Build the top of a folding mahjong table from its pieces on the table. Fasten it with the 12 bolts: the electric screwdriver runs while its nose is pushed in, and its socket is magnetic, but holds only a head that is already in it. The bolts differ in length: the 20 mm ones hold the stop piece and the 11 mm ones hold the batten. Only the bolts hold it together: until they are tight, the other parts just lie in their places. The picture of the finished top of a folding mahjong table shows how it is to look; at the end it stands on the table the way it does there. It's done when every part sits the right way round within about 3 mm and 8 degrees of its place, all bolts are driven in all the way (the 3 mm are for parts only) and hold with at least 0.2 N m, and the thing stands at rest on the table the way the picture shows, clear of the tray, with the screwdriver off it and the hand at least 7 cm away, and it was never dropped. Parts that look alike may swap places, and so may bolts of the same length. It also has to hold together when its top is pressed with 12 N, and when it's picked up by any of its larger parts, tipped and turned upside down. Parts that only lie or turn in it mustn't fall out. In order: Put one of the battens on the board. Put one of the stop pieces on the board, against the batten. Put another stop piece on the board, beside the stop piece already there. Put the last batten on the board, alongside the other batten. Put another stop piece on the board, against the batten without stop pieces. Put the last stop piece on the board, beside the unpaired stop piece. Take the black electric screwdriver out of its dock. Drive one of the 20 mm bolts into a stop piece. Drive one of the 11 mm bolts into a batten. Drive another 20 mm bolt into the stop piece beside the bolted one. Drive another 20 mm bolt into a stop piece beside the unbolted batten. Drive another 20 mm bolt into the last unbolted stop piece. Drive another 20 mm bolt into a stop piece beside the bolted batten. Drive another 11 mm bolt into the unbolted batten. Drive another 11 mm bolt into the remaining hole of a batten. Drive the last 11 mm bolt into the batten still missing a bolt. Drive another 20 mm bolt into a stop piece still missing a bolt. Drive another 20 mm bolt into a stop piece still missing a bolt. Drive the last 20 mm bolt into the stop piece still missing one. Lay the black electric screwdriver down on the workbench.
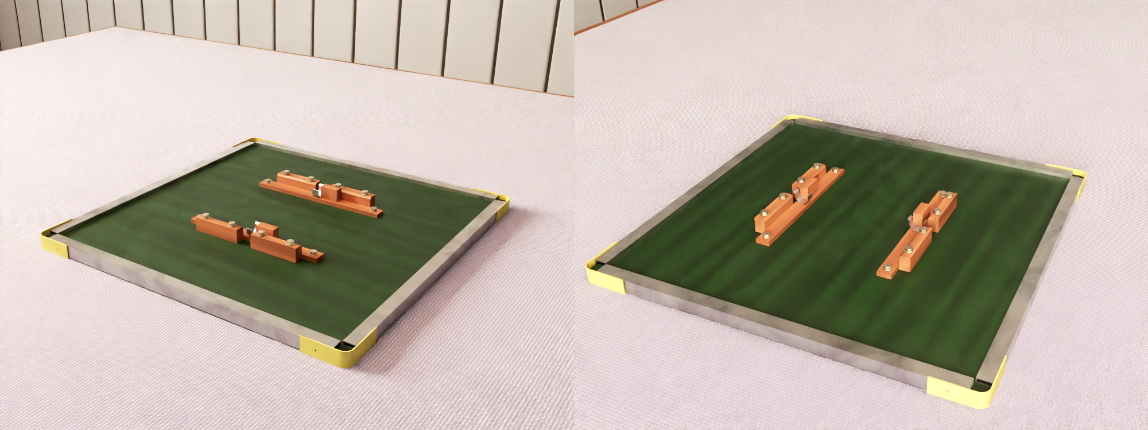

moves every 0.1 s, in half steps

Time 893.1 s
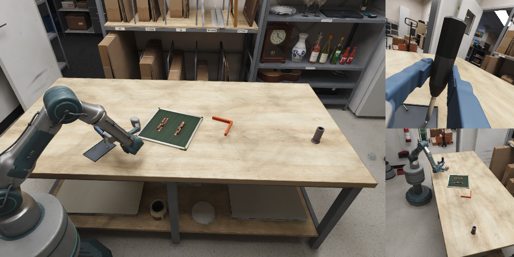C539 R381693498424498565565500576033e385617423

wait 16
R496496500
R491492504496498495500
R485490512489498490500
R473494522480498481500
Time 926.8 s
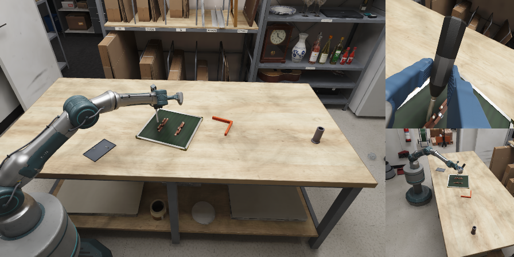C539 R448695553482557580598500522033e390635438

hold
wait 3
R497496496499500502500
hold
R497496496500500500500
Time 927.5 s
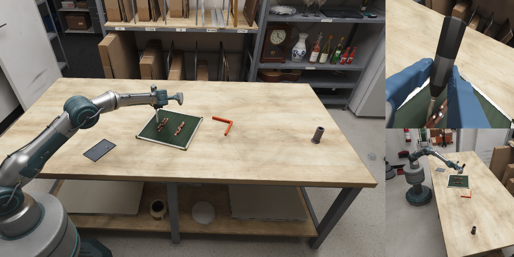C539 R448695553482558580598501522033e391636438

R496494498
hold
hold
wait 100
R497492496
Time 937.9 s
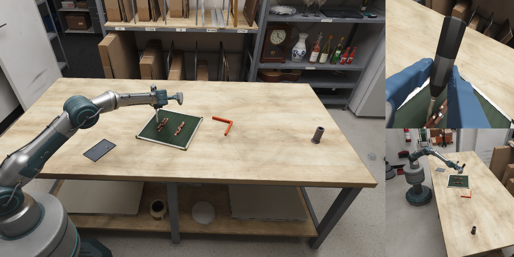C539 R448695553482558580598500522033e390636438

R492484494500496500500
R482476491498488499500
R463480488496474498500
R447490484496460495500
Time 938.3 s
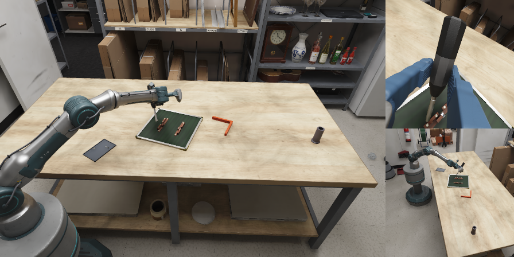C539 R443692551473560576594499534033e391636438

R435498478496448495500
R430498471496442494500
R426502460496438494500
R425504453496438494500
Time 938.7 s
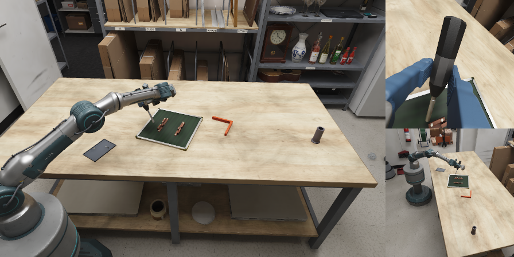C539 R429693545448564557572496569033e393644442

R427506445497438492500
R428506439497438492500
R431508429497438492500
R434508423499438493500
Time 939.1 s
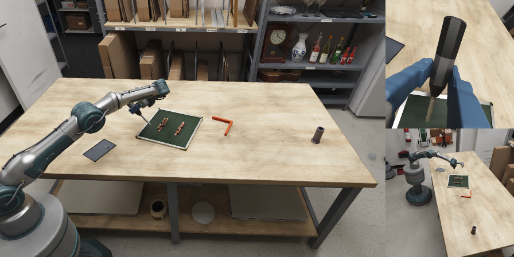C539 R415696532433568529535494593033e392647445

R437506416502438492500
R441506414502438492500
R445504409500438491500
R451506407502438492500
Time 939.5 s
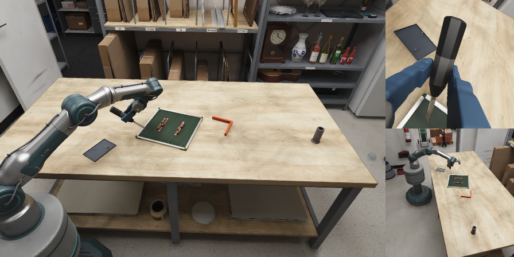C539 R405697517431572504497491600033e386638445

R459506405505438491500
R467508402505438491500
R472508405505438494500
R478510408505438494500
